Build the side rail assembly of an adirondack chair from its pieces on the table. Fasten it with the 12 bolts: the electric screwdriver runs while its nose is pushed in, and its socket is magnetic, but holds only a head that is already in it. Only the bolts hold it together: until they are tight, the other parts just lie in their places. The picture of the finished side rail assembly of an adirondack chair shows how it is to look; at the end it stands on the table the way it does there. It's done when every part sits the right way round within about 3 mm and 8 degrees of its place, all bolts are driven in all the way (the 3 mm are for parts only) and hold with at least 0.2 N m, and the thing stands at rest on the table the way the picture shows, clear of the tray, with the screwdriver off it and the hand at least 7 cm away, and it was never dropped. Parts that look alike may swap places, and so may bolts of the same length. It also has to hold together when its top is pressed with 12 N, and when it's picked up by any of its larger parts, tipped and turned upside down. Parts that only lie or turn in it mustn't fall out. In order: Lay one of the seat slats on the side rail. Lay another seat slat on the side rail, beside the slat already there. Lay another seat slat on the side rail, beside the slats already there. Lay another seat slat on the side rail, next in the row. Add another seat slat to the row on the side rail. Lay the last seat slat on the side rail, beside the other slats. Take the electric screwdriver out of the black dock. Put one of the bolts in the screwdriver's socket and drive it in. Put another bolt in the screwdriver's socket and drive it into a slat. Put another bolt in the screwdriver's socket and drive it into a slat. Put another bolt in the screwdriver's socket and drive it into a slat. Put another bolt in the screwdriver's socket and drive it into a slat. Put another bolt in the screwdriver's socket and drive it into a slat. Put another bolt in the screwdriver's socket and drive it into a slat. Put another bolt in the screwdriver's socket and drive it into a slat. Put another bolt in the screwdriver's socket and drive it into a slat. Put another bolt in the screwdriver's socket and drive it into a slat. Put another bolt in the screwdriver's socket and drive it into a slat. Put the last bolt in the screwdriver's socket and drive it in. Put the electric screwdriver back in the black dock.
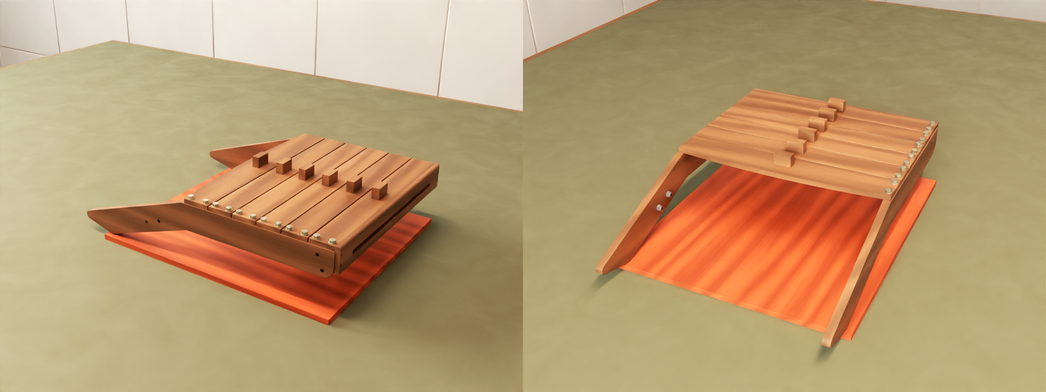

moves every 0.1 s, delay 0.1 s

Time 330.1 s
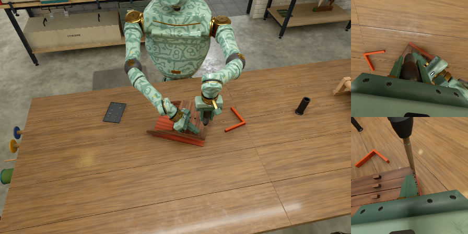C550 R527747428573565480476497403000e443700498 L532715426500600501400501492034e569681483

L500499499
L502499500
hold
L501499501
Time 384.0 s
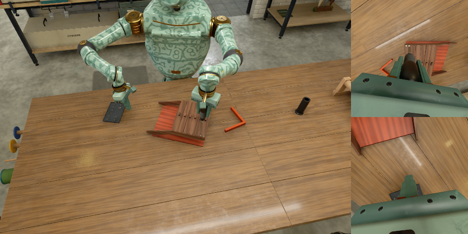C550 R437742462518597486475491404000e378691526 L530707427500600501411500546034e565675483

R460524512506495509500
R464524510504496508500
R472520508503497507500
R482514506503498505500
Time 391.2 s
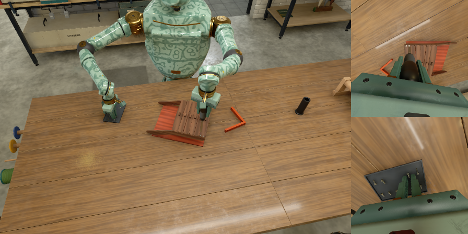C550 R411767470498600499483498401010e375696532 L530707427500600501411500546034e565675483

R501499500500500500497
hold
R500499501500500500497
hold
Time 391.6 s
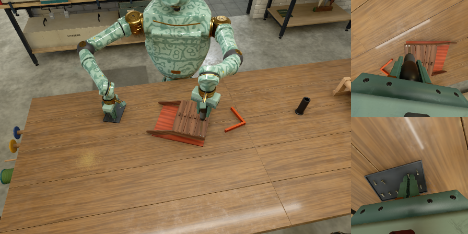C550 R411767470498600499483498401002e376696531 L530707427500600501411500546034e565675483

hold
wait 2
R500500500499500500508
hold
R500499501
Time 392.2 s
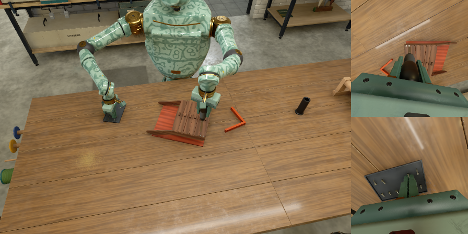C550 R411767470498600498483498401002e375696532 L530707427500600501411500546034e565675483

R500499501500500500508
hold
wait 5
R500494501 L497498504500499500500
R501486501 L492498509500498500500
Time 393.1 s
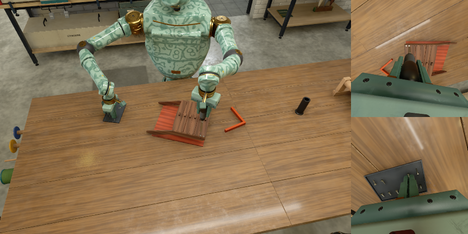C550 R411767470498600498483498401002e375696532 L530707427500600501411500546034e565675483

R504479502501499495500 L483498516500496500500
R508477505501497487500 L475498523500494500500
R512476507501496480500 L469497528500493500500
R516476508501496474500 L466496531500493500500
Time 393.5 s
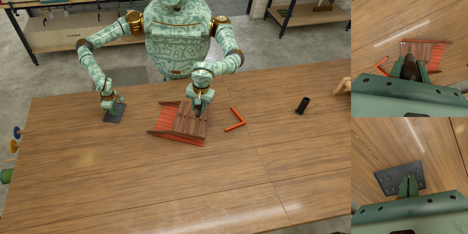C550 R413760471507600499485500401002e373693534 L522707433500600500409500540034e567675483

R519478509501496471500 L465497532501493500500
R520480510501495471500 L464498532501492500500
R522485511500495471500 L464498532500492501500
R525490513499496470500 L464498532500493501500
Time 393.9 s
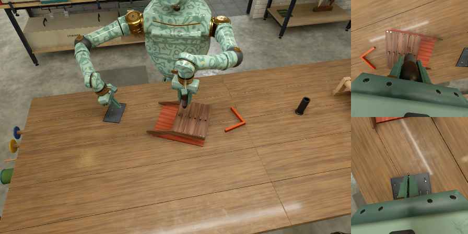C550 R421750474546589502493506400002e370694541 L507706447501600501405501530034e564672483

R527493514499497470500 L464499532501493500500
R527494514499497470500 L464499533501492500500
R526495514498497470500 L464499533500492500500
R525497514498498471500 L464499533500493500500
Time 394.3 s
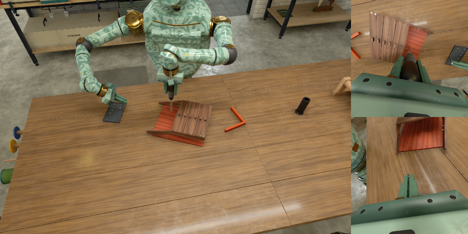C550 R433746480579561504502505400002e369700546 L491706461500600501402500518034e556669484

R524502514498499472500 L463498533500493501500
R524507513497499473500 L463497533500492501500
R526507510498499478500 L463497533500492500500
R528505506499500487500 L463498532500493500500
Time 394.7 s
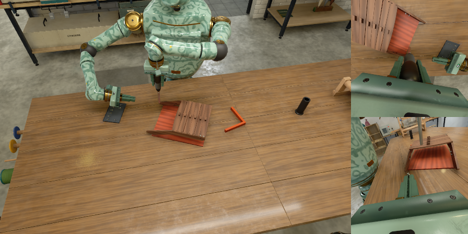C550 R444747486597523505506499400002e372711549 L474706475500600501400500506034e545665486

R526504504500500494500 L465498531500493501500
R522502503 L467499529500493501500
R514500502 L475503522500495500500
R505500501 L485509515500497500500
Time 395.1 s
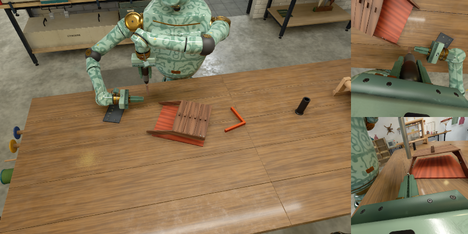C550 R455748487599510506506498400002e376718548 L458706489500600501400500495034e530661491

L493508507e494509500
L498503503
hold
hold
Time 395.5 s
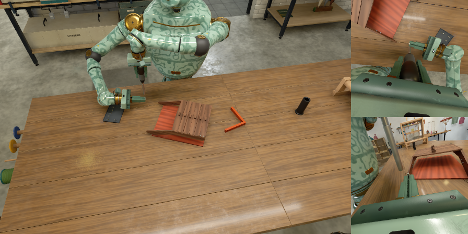C550 R456749487599510505506498400002e376719548 L454710493500600501400500492034e526664492

hold
hold
hold
R501499501
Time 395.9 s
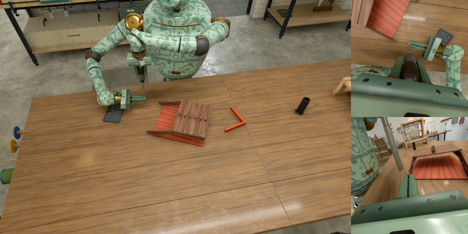C550 R456749487599510505506498400002e376719548 L454709493500600501400500493034e526663492

hold
hold
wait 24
L501499500
L502501496
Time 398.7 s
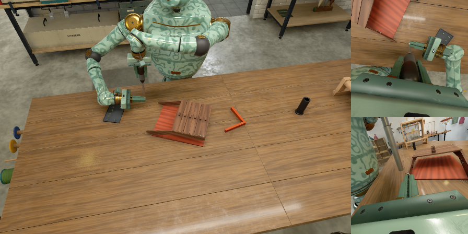C550 R456749488599510505506498400002e376719548 L454709493500600501400500493034e526663492

L502504493
L502505494
L501505496
L501504499
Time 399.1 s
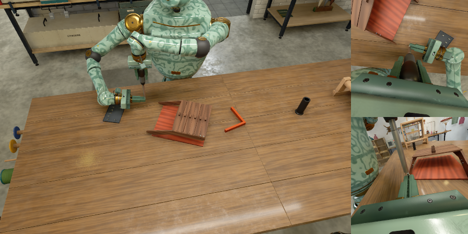C550 R456749487599510505506498400002e376719548 L454712490500600501400500493034e527665492

L501504500
L501505501
L501506501
L501507501
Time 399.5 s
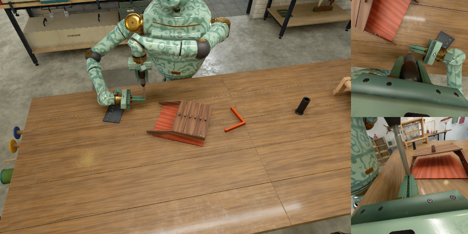C550 R456749488599511505506498400003e376719548 L455714490500600501400500492034e527667491

L501507501
hold
hold
R500496500500500499508 L501498500
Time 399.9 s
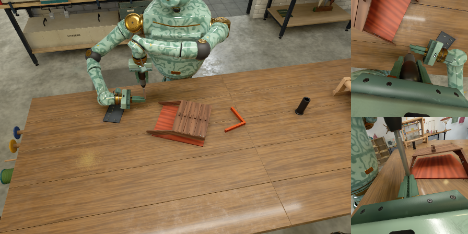C550 R456749488599511505505498400003e376719548 L455715490500600501400500492034e527668491

L501495500500500500500
R500498501 L501497500
R500499501 L500499501
hold
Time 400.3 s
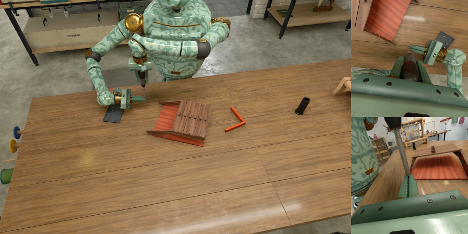C550 R456748487599511505506498400002e376719548 L455714490500600501400500492034e527667491

L501499501
hold
hold
hold
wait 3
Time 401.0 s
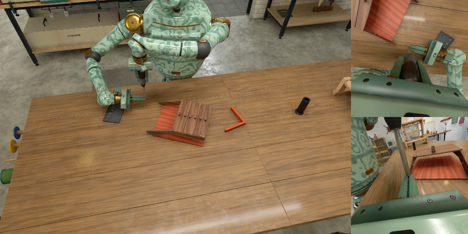C550 R456748488599511505506498400002e376719548 L455714490500600501400500492034e528667491

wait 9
R500500500499500500514
R500500500499500500512
R500499501
hold
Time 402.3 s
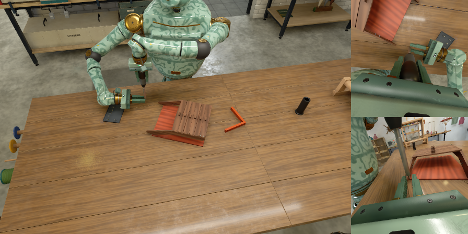C550 R456749487599511505506498400014e376719548 L455714490500600501400500492034e527667491

R495499501 L503495500
R486498500 L509488499
R484495495500500501500 L518484493
R490489488500500503500 L527487483500502500500
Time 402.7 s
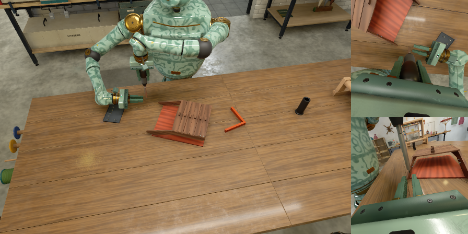C550 R452748487599511505505498400014e375718548 L458711489500600501400500492034e529666490

R504484481500500506500 L532491474500503500500
R518482475499500508500 L534494470500503500500
R527481473499500509500 L535494470500503500500
R532481473499500509500 L536495471500503499500
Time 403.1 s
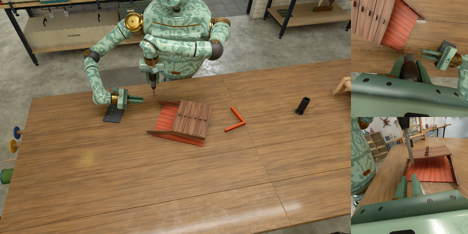C550 R456741478598520505506498400014e376715543 L472708477500600501400500497034e541665486

R533484474499500509503 L535496471500503499500
R534488475499500509500 L535496470500503500500
R535492476499501509497 L536497470500503500500
R537497477499501510500 L536499471499503500500
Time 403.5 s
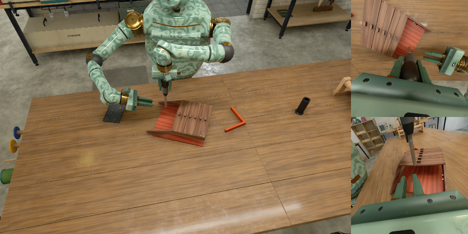C550 R469736467595532506507497400017e384713529 L485706466500600501400500501034e554666484

R538500478499501510497 L535499472499503500500
R539502479499501509500 L536499472500503500500
R540504480499500509497 L536499472500503500500
R541505479499500509500 L535500471500503500500
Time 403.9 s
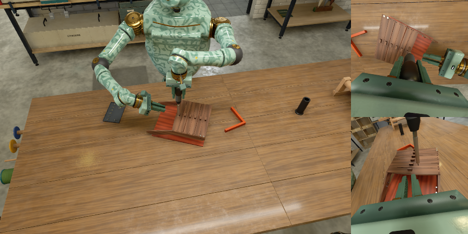C550 R487736456588546505507498400006e396710515 L503707451500600501400500506034e564669483

R541505478499501509497 L535499471500503499500
R539505478499501509500 L535498471499503499500
R538505478499501509500 L534498473499503500500
R537506479498501509500 L532500475499502500500
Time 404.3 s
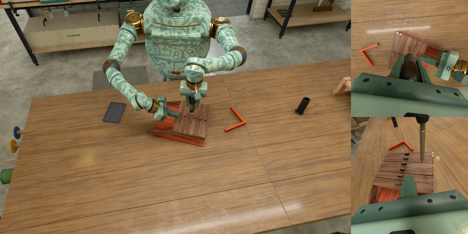C550 R505738446582558505507498400000e414705503 L519707437500600501401500511034e569672483

R533508484498500507500 L524505481499502500500
R527510490499500505500 L512512491
R520512495 L503512498
R515514499
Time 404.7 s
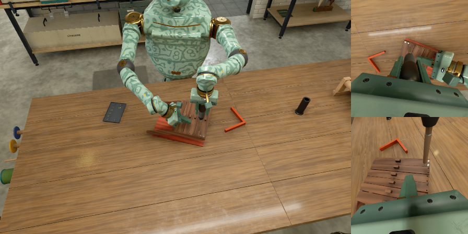C550 R519742439576565504508498400000e434700497 L528711430500600501401500514034e571675483

R510511501
R505505501 L499498501
R501501501
hold
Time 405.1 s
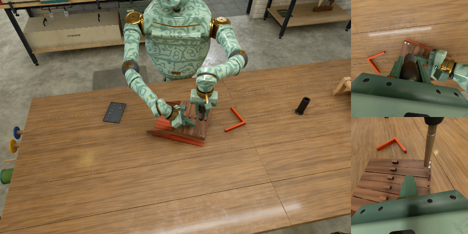C550 R522746439576565504507497400000e440702497 L528711430500600501401500514034e571676483

hold
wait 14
L500499500
R500500501 L498500497
R501501501 L497501494
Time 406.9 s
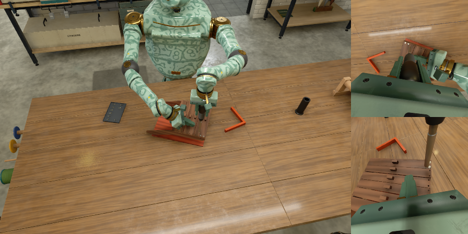C550 R522746439576565504507497400000e440702497 L528712430500600501401500513034e571676483

R500502501 L497501495
R500502501 L499502497500500500500
R500501500 L500502499
R500501500 L500501501
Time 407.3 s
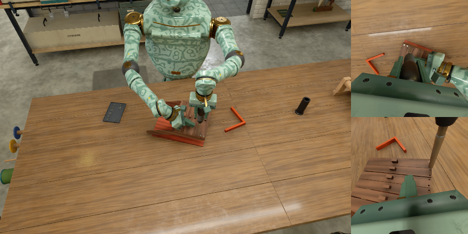C550 R522747439576565504507497400000e440703497 L527713428500600501401500514034e567677483

L500499500
hold
L500499500
L501499502
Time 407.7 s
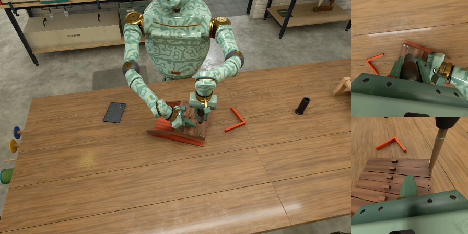C550 R522747439576565504507497400000e440703497 L527714427500600501401500514034e567677483

hold
L500499502
L498499501
hold
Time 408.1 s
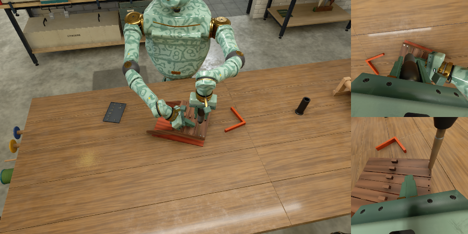C550 R522747439576565504507497400000e440703497 L527714428500600501401500513034e568678483

L498500499
hold
L500499499
L502498499
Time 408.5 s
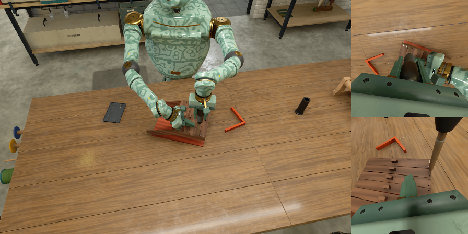C550 R522747439576565504507497400000e440703497 L526714427500600501401500514034e567678482

L501499501
L501500503
hold
L500499502
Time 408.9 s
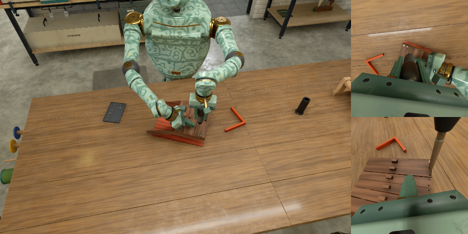C550 R522747439576565504507497400000e440703497 L527714428500600501401500514034e567678483

hold
hold
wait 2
L499500500
L499501500
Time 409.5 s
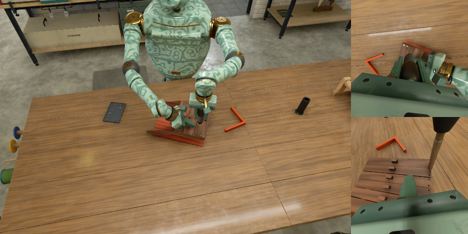C550 R522747439576565504507497400000e440703497 L527715428500600501401500514034e568678483

L500501501
L500500502
L501499502
L500499501
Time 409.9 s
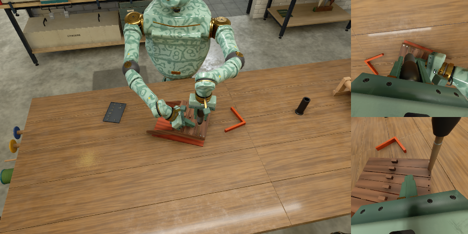C550 R522747439576565504507497400000e440703497 L526715428500600501401500514034e568679483

L499499501
L498499500
L499499499
L500499499
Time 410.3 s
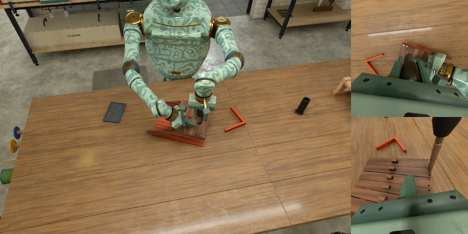C550 R522747439576565504507497400000e440703497 L526715428500600501401500514034e567679483

L501500499
L502500500
L502500501
L501500502
